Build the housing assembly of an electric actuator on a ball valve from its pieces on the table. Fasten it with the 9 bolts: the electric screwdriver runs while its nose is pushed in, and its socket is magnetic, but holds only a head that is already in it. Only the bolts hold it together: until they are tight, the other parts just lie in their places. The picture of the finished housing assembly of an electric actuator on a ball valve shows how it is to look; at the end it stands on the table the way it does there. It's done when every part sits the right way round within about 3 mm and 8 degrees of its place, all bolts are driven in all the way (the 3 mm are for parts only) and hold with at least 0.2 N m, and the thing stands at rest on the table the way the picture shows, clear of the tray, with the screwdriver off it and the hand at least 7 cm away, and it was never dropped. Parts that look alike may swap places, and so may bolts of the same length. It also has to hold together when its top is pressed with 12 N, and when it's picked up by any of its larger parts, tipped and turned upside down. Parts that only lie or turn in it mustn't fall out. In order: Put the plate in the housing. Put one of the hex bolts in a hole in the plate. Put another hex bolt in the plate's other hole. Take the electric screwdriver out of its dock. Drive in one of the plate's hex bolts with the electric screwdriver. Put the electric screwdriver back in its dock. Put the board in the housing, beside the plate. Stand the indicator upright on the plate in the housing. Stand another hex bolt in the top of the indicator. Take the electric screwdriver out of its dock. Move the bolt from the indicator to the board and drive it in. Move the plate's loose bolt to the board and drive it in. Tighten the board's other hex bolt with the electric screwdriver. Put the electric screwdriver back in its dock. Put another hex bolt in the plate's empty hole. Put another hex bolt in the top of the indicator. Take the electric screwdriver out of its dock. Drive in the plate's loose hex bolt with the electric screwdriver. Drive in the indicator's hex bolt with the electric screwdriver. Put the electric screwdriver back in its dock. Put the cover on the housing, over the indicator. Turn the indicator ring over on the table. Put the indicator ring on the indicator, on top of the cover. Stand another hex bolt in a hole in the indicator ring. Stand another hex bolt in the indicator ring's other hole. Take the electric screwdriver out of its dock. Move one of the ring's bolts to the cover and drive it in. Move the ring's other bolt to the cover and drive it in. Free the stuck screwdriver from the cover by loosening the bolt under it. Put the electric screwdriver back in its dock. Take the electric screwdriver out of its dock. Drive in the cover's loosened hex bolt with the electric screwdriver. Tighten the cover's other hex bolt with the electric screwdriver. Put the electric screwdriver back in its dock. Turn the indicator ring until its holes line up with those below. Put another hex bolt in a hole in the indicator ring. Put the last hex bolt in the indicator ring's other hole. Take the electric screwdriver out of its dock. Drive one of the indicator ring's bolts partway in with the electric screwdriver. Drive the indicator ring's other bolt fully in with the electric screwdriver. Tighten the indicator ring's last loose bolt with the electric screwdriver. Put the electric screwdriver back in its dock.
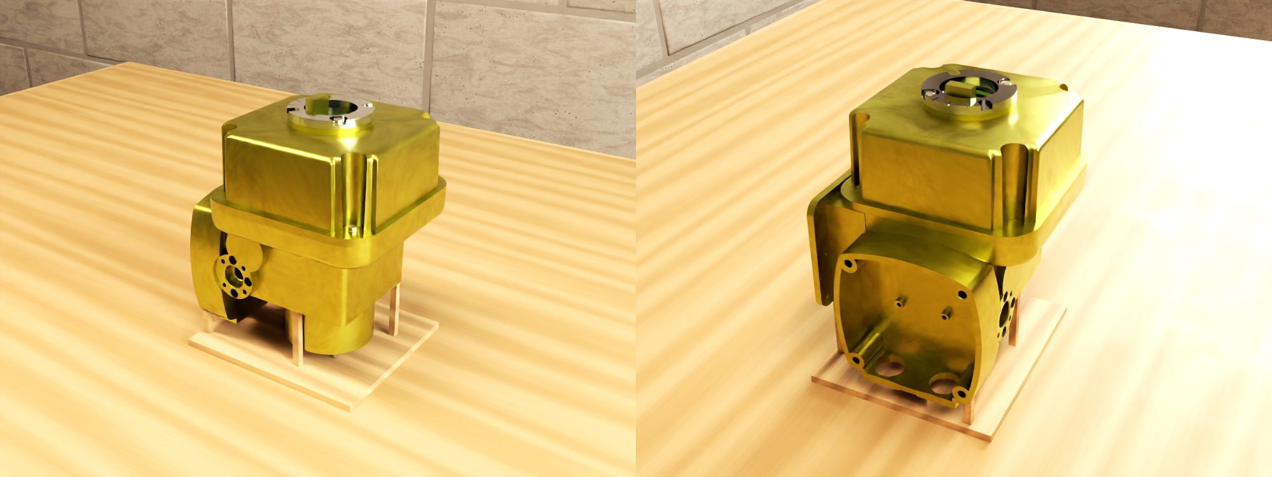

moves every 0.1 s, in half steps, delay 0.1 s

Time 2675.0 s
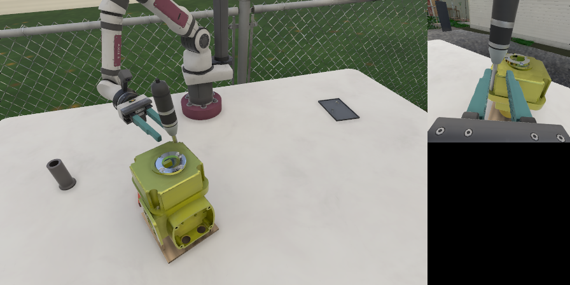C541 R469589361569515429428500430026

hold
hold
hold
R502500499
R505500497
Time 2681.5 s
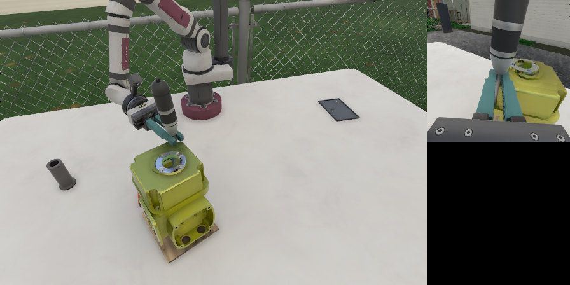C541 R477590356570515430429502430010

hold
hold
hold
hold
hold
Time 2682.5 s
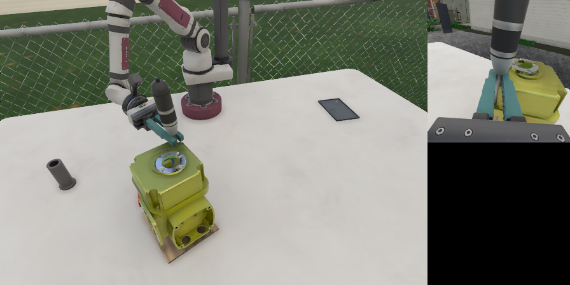C541 R477590356570515430429502430010

hold
hold
hold
hold
hold
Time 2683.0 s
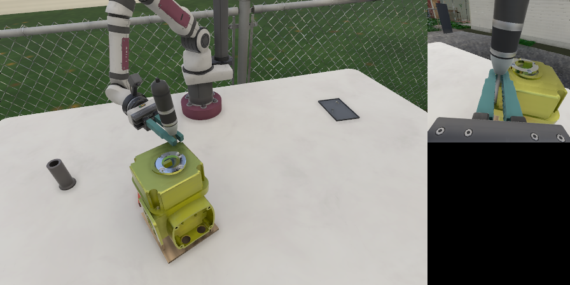C541 R477590356570515430429502430010

hold
hold
hold
hold
hold
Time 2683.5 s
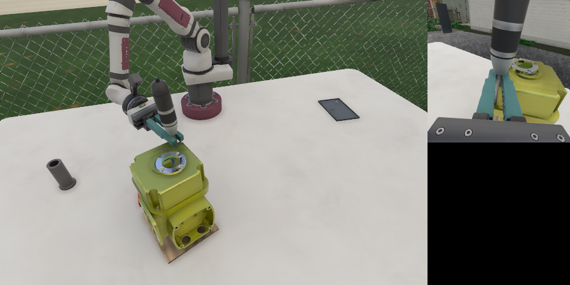C541 R477590356570515430429502430010

hold
R497500499497502504514
R497500499497500504507
R497500499
hold
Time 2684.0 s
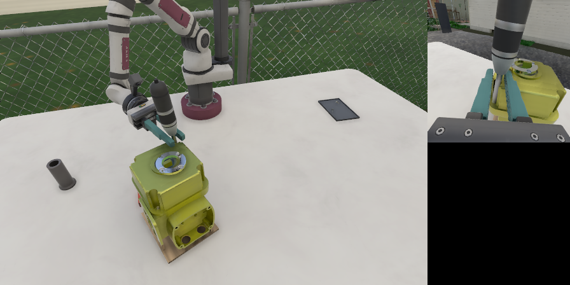C541 R476590356569515429429501430024

hold
hold
R500500500500504500500
R499498498500516500500
R499498498500528500500
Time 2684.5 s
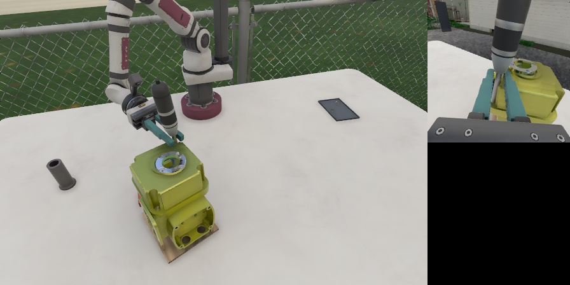C541 R476590356568515428427500432017

R497500499500534500500
R496500497500536500500
R496500497500536500500
R497500499500536500500
R497500499500536500500
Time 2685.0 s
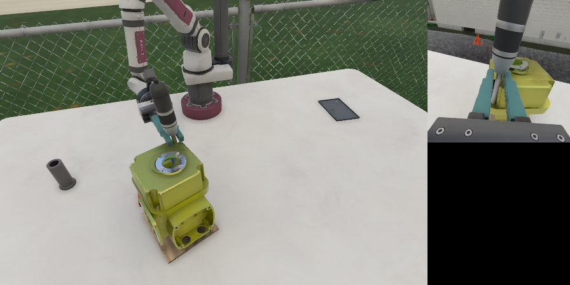C541 R475590355542515410409500457017

R497502499500532500500
R497502499500520500500
hold
hold
R502500499500500500483
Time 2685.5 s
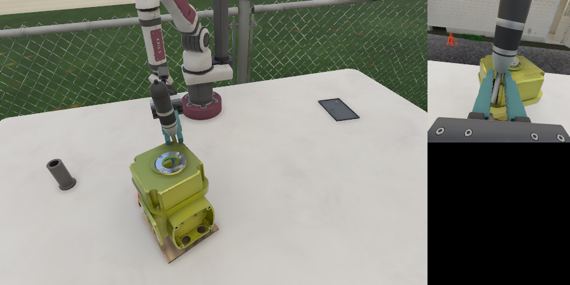C541 R474590355524515404403500475017

hold
hold
hold
hold
hold
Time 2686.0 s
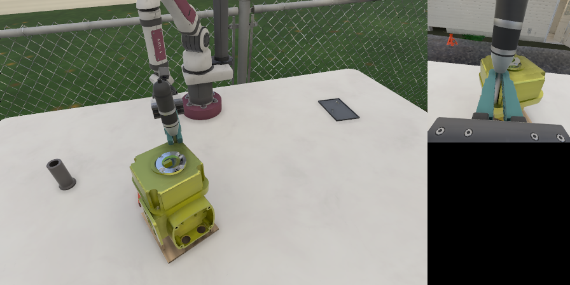C541 R475590355525515404403501475010

hold
hold
R497500499499498503500
R500500500499486503500
R500500500500476504500
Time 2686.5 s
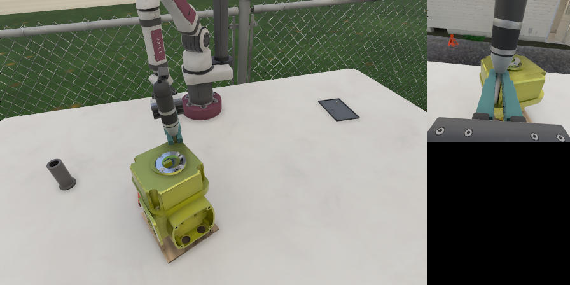C541 R475590355527515405404502473010

R500500500498470505500
R500500500497470504500
R500500500497470504500
R502500499497470504500
R502498499497470504500
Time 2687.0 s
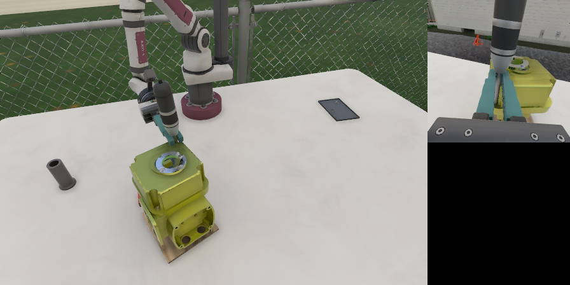C541 R476590356552515416415502447010

R503498501497470504500
R500498500497470504500
R501498502497470504500
R503498501497470504500
R502498499496470502500
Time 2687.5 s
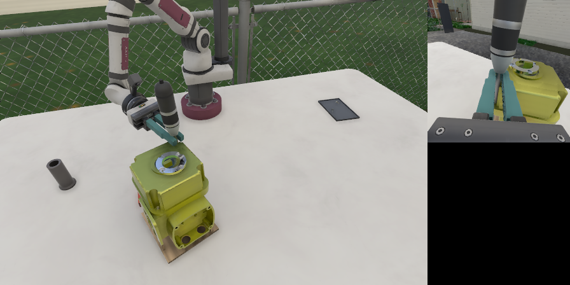C541 R477590356574515434433502426010

R503498501496470502500
R503498501496470502500
R503500501496470502500
R503500501496470502500
R504500503496470502500
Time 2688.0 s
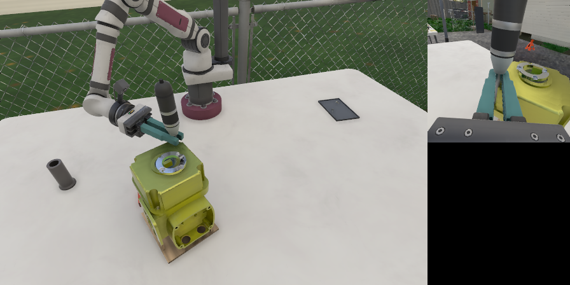C541 R478590357590515458458502409010

R504500503496470502500
R504500503496470502500
R504500503496472500500
R503500501496482500500
hold
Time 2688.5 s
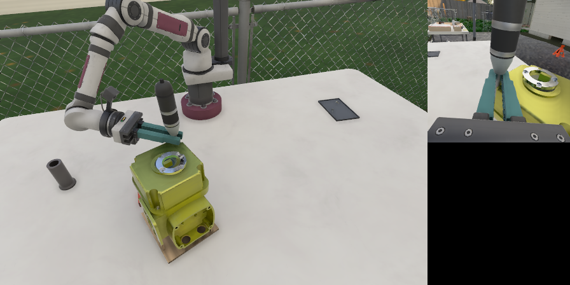C541 R478589358597515483483502401010

hold
hold
hold
hold
hold
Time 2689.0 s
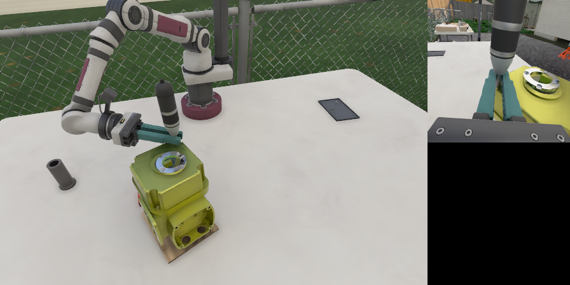C541 R478589358598515484484502401010

hold
R502500499
hold
R502500499496500502514
R502500499496500502507
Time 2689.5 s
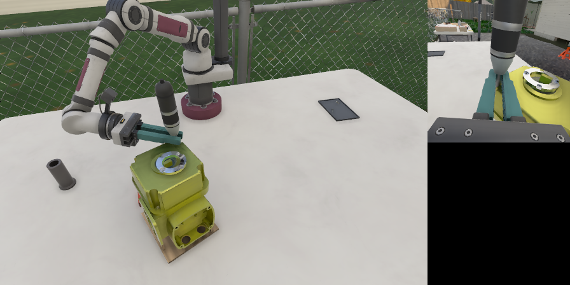C541 R478589358598515484483501401010

hold
hold
R500500500498508501500
R499500498500522500500
R497500495500534500500
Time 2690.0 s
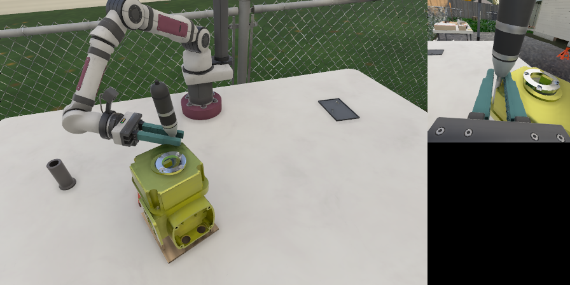C541 R478589358597515480479500402017

R497500495500538500500
R497500495500540500500
R497500495500540500500
R497500495500538500500
R497500495500538500500
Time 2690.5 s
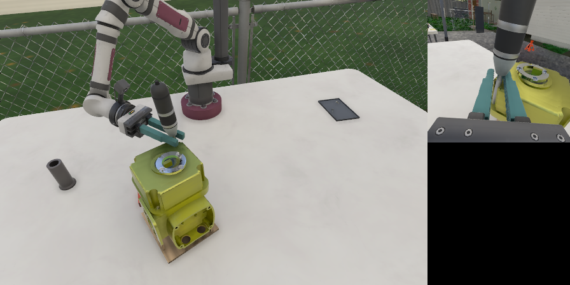C541 R478590356584515447446500416017

R497500495500538500500
R495500496500538500500
R495500496500538500500
R496500497500538500500
R496500497500540500500
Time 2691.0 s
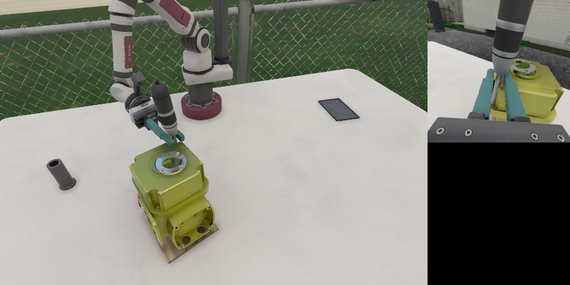C541 R476590355560514421421500439017

R495502496500540500500
R495502496500540500500
R495500498500538500500
R496502500502532499500
hold
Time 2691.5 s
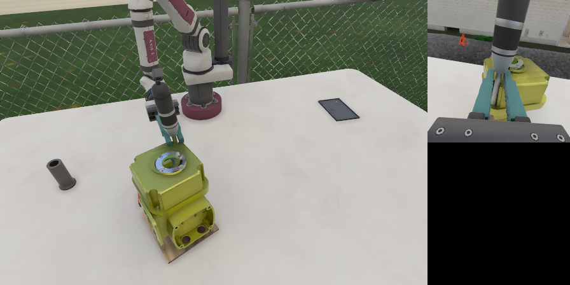C541 R475590355529515405404500471017

hold
R500502500501500502500
R500502500501500502483
hold
hold
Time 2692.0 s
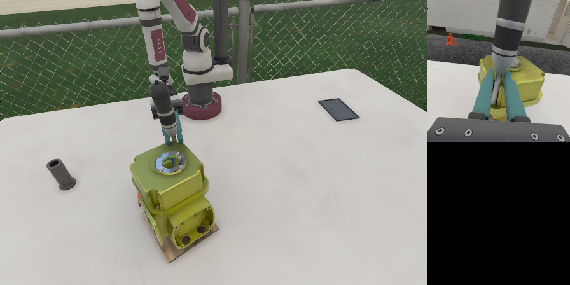C541 R475590355524515404403500476014

hold
hold
hold
R496502497501494502500
R499500498499482503500
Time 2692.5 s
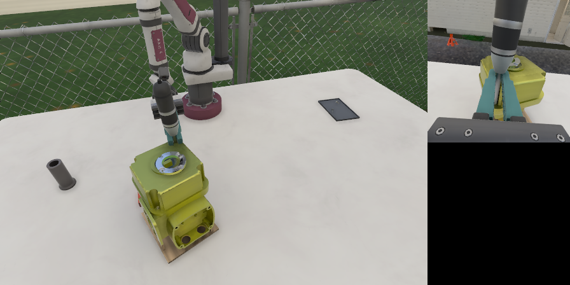C541 R475590355525515404403501475010

R501500497499472503500
R501500497500470504500
R502500499498470505500
R500500500497470504500
R500500500497470504500
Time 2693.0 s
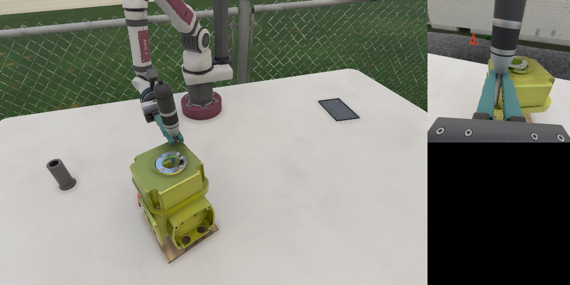C541 R476590355549515414413502451010

R502500499497470504500
R502500499497470504500
R501500502496470505500
R501500502495470503500
R501500502496468502500
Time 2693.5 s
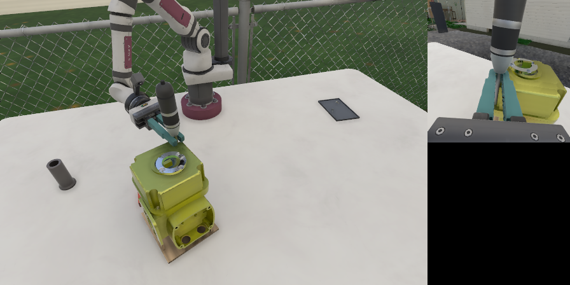C541 R477590356571515431430502429010

R501500502497468504500
R501500502497470504500
R501500502496472502500
R501500502496470502500
R502502504496468502500
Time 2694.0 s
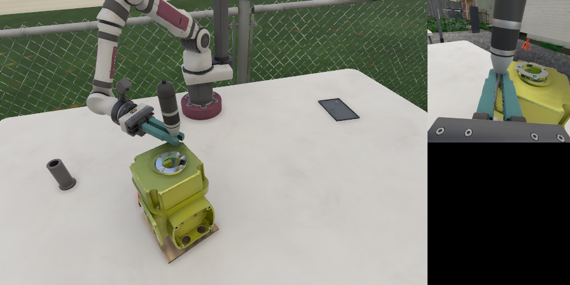C541 R478590357588514454453502412010

R502502504495470503500
R501502502495470503500
R503502501496470502500
R503502501496476502500
hold
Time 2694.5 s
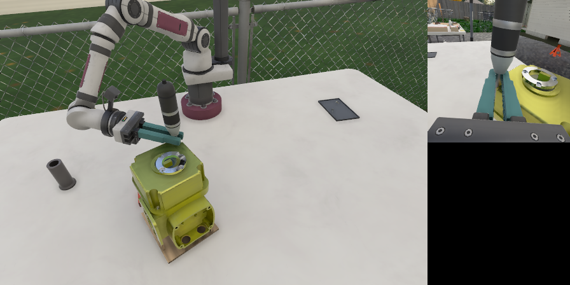C541 R478590358597515481481502402010

hold
hold
hold
hold
hold
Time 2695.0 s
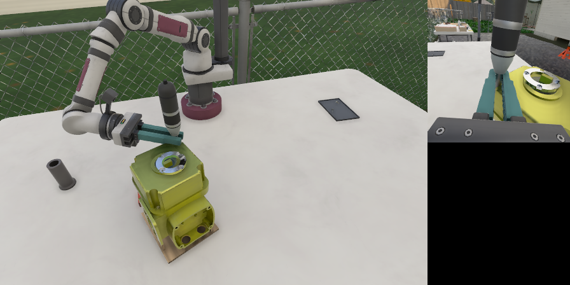C541 R478590358598515484483502401010

hold
hold
hold
R500502500496500502514
R500502500496500502507
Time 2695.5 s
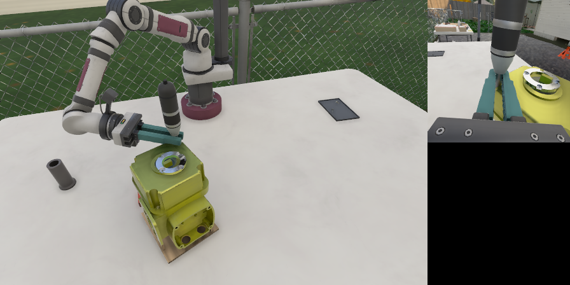C541 R479590358598515484483502401010

hold
R500500500
hold
hold
R499500498500506500500
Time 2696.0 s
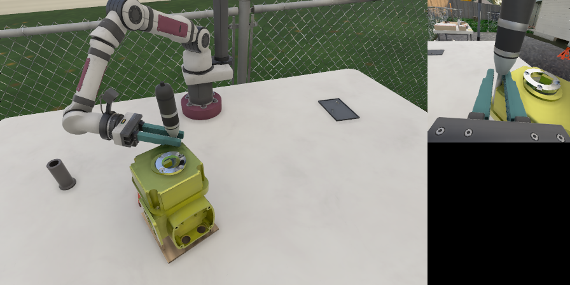C541 R479590358597515483483500401017

R500500496500522500500
R499500494500534500500
R497500495500540500500
R498500496500540500500
R498500496500538500500
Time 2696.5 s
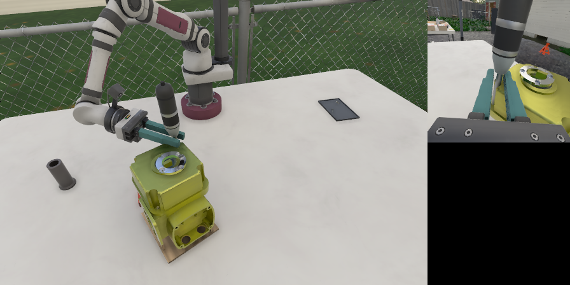C541 R478590356590515460459500409017

R497500495500538500500
R495500496500538500500
R496500497501538502500
R498498496501538502500
R497500495500538500500
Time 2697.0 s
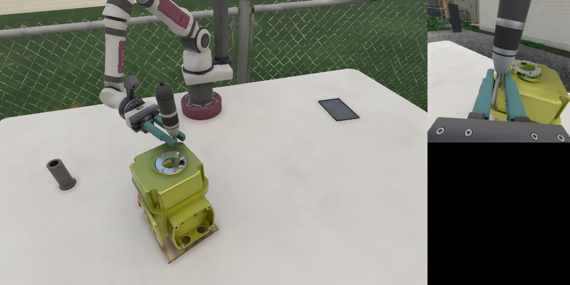C541 R477590355570515431430500429017

R495500496500538500500
R495500496500540500500
R496500497500540500500
R494500497500540500500
R494500497500538500500
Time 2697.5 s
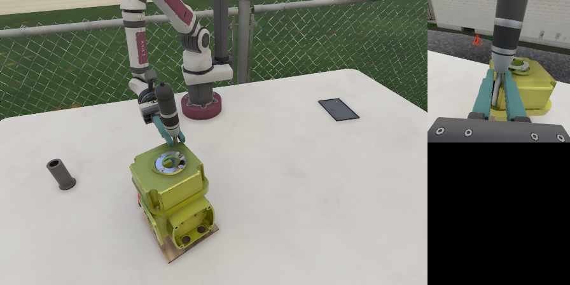C541 R476590355541515410409500458017

R495500498500532500500
hold
hold
hold
R500502500500500500483
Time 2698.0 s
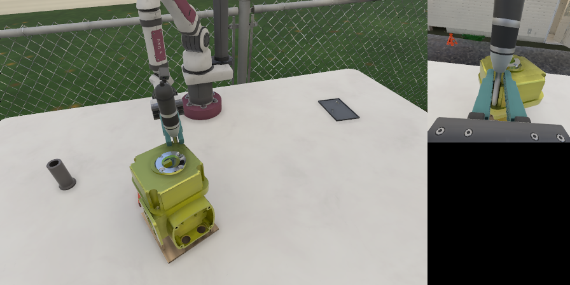C541 R475590354525515404403500475017

hold
hold
hold
hold
hold
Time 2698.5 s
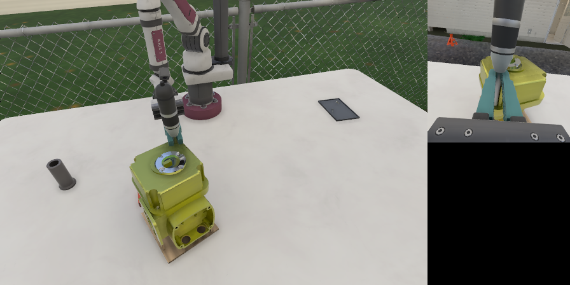C541 R475590355525515404403501475010

R499502498501494502500
R502502499501482502500
R502502499501474502500
R502500499501470502500
R503500501499470503500
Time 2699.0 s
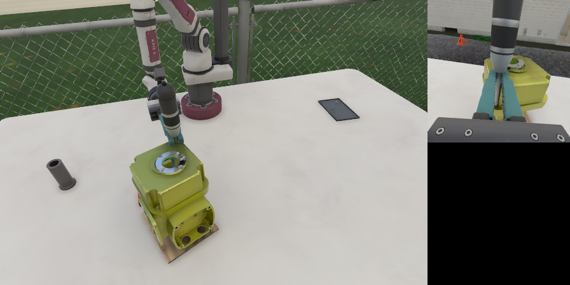C541 R476590355538515409408502461010

R503500501497470504500
R503500501498470501500
R503500501498470501500
R503500501496470502500
R503500501496470502500
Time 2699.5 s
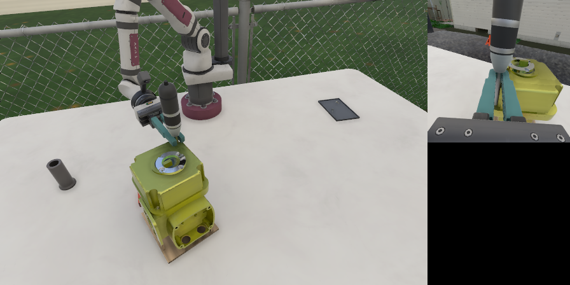C541 R477590355563515424423502436010

R503500501496470502500
R503500501496470502500
R504500503498470501500
R504500503498470501500
R504500503498470501500
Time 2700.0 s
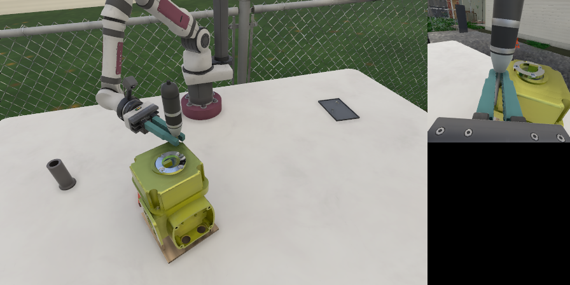C541 R478590356582515445444501417010

R504500503498470501500
R504500503496470502500
R504502503496470502500
R504502503497470499500
R504502503497470499500
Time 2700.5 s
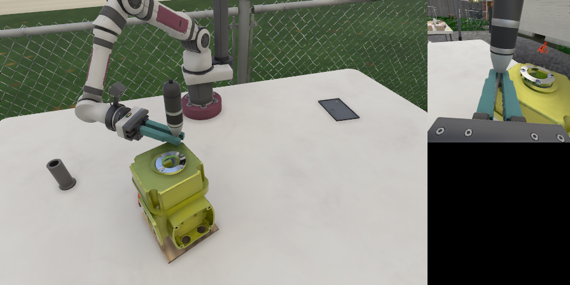C541 R478590358594516470470501405010

R504502503498476501500
R503502501498488501500
R503502501497496499500
hold
hold
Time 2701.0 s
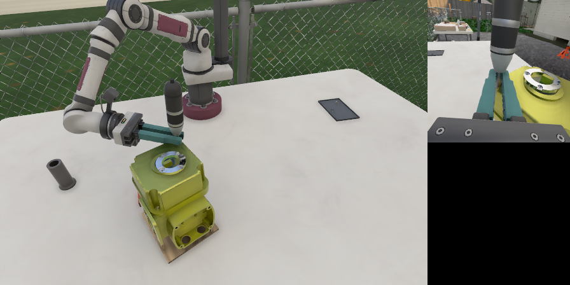C541 R479590358597515483483501401010

hold
hold
hold
hold
hold
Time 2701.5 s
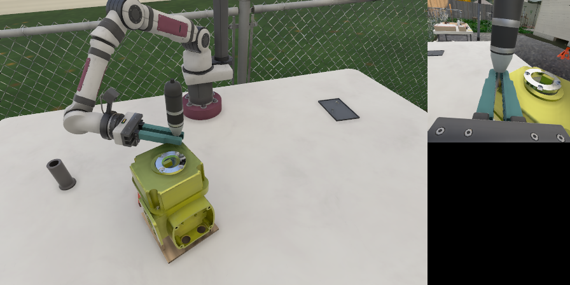C541 R479590358597515483483501401010

hold
R503500501498500501514
R503500501498500501507
hold
hold
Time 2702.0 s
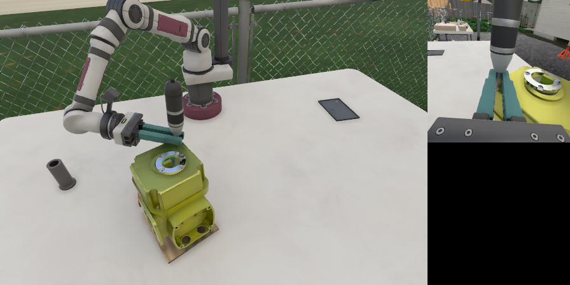C541 R479590358597515483483501401017

R499500498500504500500
R498500496500518500500
R498500496500532500500
R498500496498538501500
R497498495500540500500
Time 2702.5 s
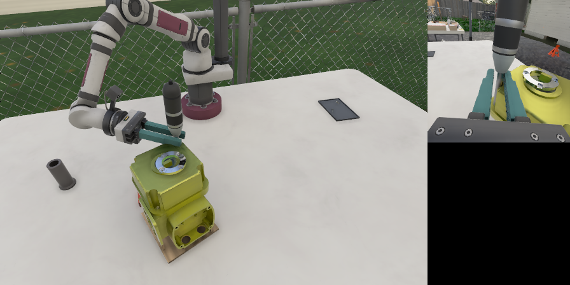C541 R479590357594515468468500405017

R497498495500540500500
R497500495500538500500
R500500496500538500500
R500500496500538500500
R498500496500538500500
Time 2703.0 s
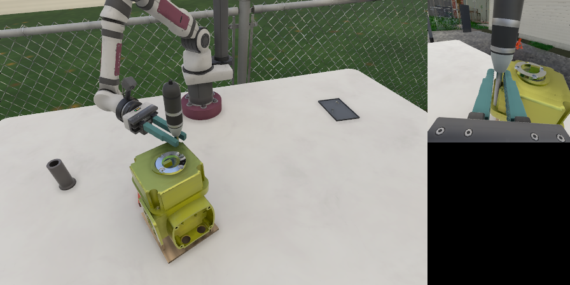C541 R478590356576515437436500423017

R497500495500540500500
R497498495500540500500
R495498496500538500500
R496500497500538500500
R496500497500540500500
